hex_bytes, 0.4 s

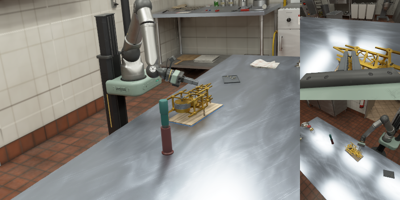R 180 549 1833, 93 31 -21, -20 -5 -98, 8. Base. Camera 1443, -3 32 95, 100 9 0

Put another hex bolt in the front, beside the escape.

7E77FF808800800800F2B800800800
